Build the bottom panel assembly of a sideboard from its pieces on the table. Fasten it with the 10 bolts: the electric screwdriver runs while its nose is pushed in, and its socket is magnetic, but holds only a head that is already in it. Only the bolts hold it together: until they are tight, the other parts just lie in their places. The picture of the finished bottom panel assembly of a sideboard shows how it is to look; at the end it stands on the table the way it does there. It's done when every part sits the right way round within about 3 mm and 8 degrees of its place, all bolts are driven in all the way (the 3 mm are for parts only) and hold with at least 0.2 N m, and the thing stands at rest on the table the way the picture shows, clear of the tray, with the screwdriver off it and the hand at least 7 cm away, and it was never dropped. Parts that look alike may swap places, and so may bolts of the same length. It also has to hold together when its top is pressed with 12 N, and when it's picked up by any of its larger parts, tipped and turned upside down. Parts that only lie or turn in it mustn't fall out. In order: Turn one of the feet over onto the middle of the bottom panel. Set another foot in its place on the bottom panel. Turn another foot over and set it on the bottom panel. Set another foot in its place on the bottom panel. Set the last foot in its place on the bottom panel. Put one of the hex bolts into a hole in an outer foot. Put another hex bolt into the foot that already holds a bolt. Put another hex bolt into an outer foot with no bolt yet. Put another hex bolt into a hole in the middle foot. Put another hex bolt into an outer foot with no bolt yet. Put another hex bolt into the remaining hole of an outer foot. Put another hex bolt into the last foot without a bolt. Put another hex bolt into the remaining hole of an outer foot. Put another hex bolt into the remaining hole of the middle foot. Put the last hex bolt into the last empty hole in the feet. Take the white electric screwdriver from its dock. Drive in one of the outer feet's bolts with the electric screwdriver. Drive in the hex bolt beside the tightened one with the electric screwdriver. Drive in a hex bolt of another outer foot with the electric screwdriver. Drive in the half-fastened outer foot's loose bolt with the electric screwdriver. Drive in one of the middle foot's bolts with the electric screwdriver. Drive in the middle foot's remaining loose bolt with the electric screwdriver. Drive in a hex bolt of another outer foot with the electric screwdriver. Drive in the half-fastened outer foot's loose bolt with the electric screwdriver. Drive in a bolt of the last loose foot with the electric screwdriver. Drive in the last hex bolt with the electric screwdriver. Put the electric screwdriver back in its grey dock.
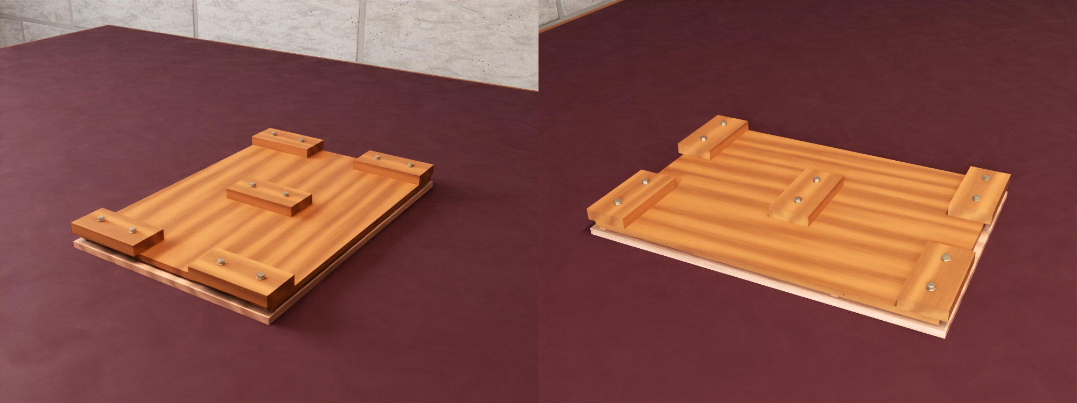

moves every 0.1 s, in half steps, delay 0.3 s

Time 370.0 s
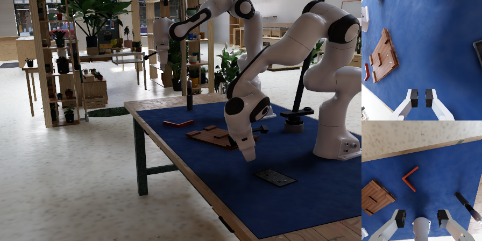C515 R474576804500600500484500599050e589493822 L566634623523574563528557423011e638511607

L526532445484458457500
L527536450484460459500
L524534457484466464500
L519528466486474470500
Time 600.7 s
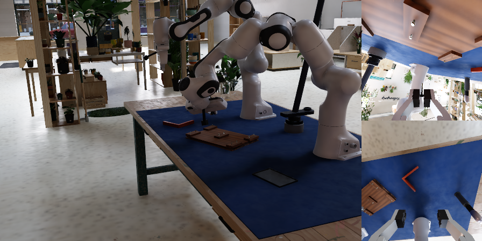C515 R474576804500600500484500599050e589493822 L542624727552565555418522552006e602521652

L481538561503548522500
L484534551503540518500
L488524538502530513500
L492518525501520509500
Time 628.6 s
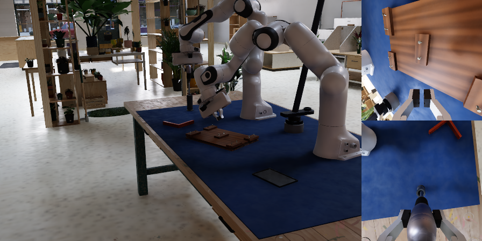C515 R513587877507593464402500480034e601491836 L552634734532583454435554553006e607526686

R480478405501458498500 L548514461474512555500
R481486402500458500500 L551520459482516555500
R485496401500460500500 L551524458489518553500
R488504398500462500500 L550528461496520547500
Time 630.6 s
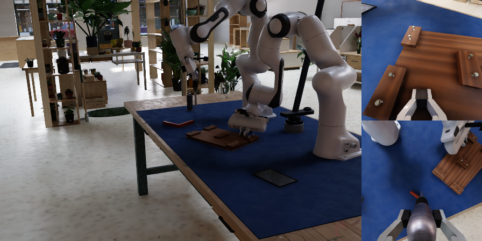C515 R523586779537593497492500400034e605490825 L576650714454558433417500556000e627515698

R556542444500468500500
R548538454500472500500
R538530468500478500500
R526520479498486499500
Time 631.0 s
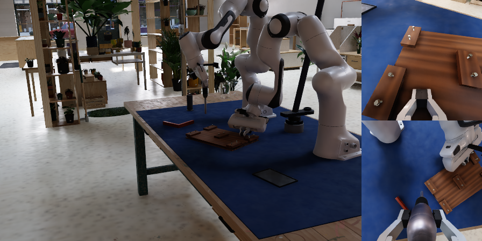C515 R536594764537593507518500402034e604491822 L576650714454558433417500556000e627515698

R514512488498492499500
hold
hold
hold
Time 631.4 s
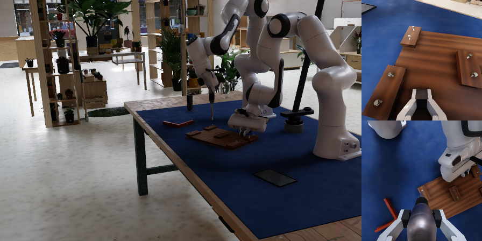C515 R543600758536593512532500405034e603491819 L576650714454558433417500556000e627515698

hold
hold
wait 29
R500500500
R500504500
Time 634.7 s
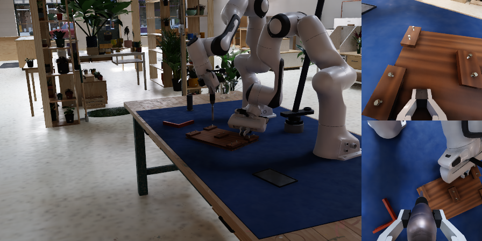C515 R544600758536593512532500405034e603491819 L576650714454558433417500556000e627515698

R498510499
R498516499
R497522501
R498520499
R500516500
R500510500499500502500
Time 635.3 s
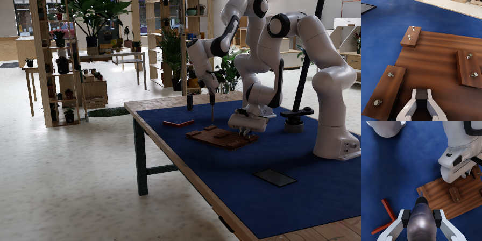C515 R543603758536593512532500405034e602491818 L576650714454558433417500556000e627515698

R502508501
R503506499
R503504499
R503506499
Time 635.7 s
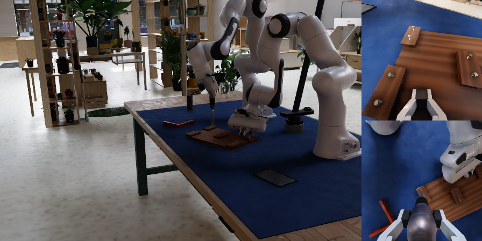C515 R543606758536593512532500405034e600491817 L576650714454558433417500556000e627515698

hold
R502506501
R502506501
hold
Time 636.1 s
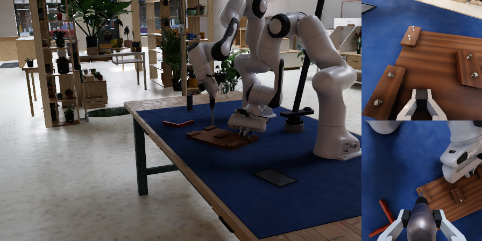C515 R543607758535593512532500405034e600491816 L576650714454558433417500556000e627515698

R502508501
hold
R500506500
R500506500
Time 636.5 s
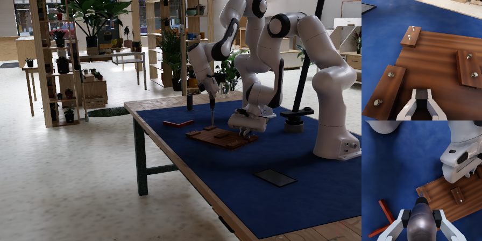C515 R544607757535593512532500405034e600491816 L576650714454558433417500556000e627515698

R500508500
R500508500
hold
hold
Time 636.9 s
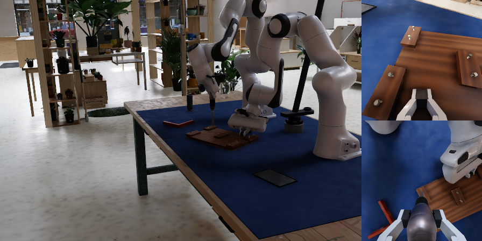C515 R544608757536593512532500405034e599491816 L576650714454558433417500556000e627515698

hold
R500508500
hold
hold
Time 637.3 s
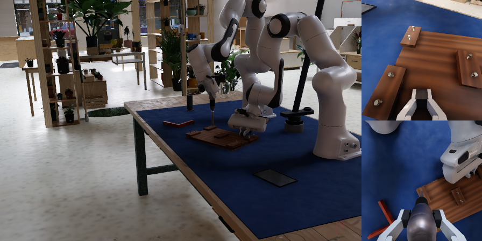C515 R543608757536593512532500405034e599491816 L576650714454558433417500556000e627515698

R502506501
hold
hold
R500508500
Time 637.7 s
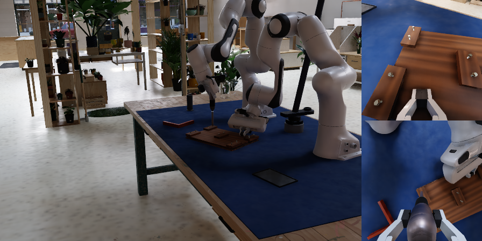C515 R543608757536592513532500405034e598491815 L576650714454558433417500556000e627515698

hold
hold
hold
hold
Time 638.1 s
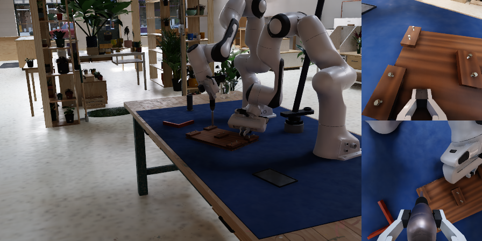C515 R544609757536593512532500405034e599491816 L576650714454558433417500556000e627515698

hold
hold
hold
hold
